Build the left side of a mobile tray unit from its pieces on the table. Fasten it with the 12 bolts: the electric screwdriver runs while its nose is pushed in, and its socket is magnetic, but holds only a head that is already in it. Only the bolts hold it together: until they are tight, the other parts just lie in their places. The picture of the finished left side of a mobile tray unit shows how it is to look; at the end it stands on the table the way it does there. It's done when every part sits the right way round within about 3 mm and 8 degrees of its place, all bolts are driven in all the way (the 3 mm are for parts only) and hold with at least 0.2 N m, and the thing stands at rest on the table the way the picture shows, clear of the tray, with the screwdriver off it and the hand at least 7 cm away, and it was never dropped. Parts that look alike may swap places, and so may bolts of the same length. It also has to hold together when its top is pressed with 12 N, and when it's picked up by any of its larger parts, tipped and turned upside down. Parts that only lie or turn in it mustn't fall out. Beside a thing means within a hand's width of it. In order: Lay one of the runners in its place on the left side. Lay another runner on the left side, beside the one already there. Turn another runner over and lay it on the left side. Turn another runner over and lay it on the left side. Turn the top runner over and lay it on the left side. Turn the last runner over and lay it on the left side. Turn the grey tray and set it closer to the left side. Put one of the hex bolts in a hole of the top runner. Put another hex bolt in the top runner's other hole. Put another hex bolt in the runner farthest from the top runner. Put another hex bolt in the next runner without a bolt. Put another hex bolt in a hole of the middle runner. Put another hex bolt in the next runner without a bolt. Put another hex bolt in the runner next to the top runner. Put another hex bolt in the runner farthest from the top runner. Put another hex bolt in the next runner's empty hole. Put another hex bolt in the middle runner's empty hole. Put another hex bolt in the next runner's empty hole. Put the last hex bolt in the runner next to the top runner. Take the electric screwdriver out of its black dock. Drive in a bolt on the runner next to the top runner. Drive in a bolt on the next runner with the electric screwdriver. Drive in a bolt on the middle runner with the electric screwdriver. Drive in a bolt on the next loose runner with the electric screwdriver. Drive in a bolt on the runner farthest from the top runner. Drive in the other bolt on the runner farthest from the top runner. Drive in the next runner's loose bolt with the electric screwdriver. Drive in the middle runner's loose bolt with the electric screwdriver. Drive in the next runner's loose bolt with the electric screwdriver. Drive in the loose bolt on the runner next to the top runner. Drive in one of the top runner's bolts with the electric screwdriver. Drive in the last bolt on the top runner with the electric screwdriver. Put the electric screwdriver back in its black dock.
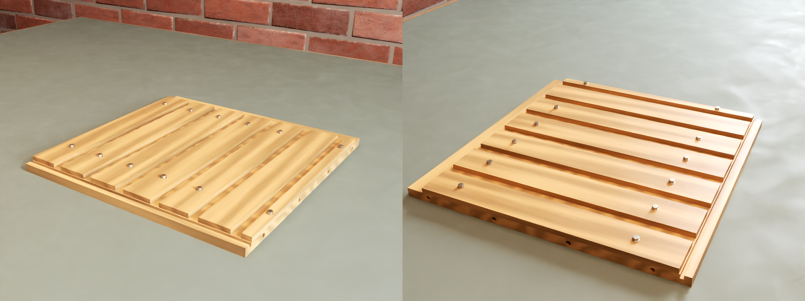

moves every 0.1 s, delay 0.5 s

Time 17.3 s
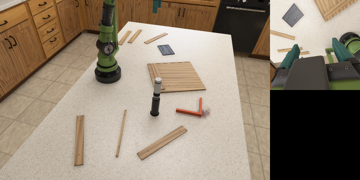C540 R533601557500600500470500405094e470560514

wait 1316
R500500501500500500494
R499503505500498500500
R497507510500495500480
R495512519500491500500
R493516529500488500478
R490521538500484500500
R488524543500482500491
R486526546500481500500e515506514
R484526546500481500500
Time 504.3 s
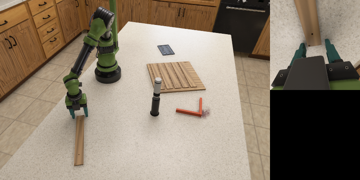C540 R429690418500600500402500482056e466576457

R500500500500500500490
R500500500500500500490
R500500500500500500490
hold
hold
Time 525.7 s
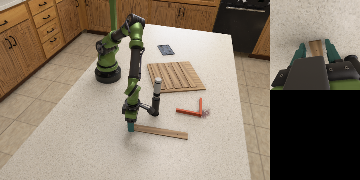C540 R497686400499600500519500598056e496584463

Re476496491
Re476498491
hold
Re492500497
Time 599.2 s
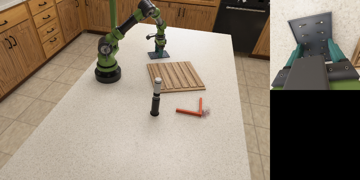C540 R545689571500600500522500402071e515585516

R500493500500500500495
R500490500500502501500
R500489499500505503482
R501490497499510506500
R501492496499514509476
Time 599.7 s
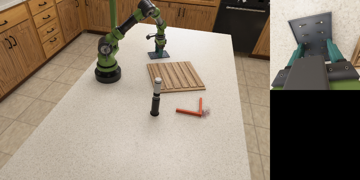C540 R545689571500600500522500402065e514585516

R502495496499519512500e510510494
R502498497500522513485
R502500498501523513500
R502501498503523514500
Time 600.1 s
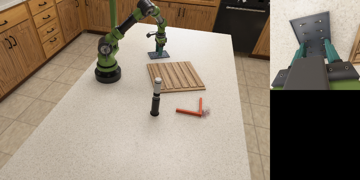C540 R545684571497600500517500401042e514584515

R502500498504523514500
R502500498505523513500
R503500499506523512500
R504500499507523512500
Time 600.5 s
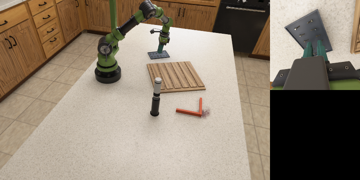C540 R546682569480598502488500401014e518588513

R505499500508523511500
R505500500509523510500
R506500499510523510500e503510471
R507501499511523509500
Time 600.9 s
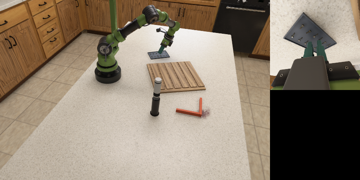C540 R547683568465592518455500411014e521593507

R507501499511523508500
R507500500512523507500
R508500499513523506500
R508500499513522504500
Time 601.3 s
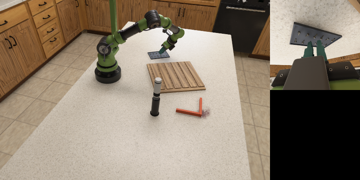C540 R549683568461582542428500431014e523596497

R508500499511519503500
R507501499509516502500
R505501499507512501500
R503500499505508501500
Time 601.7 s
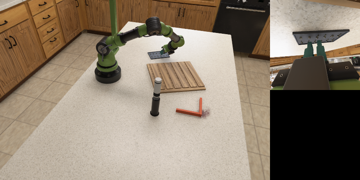C540 R552683568470568567409500459014e522600483

R502500499
hold
hold
hold
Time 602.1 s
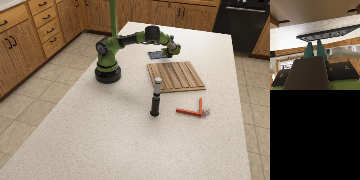C540 R555683568488556582401500485014e520606472

hold
hold
hold
hold
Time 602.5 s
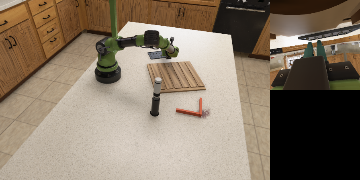C540 R556683568491553584401500490014e520607471

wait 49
R499501501
R498503502
R497505503500501500500
R498507503
R498506502
R499505501
hold
hold
R500500500500500500486
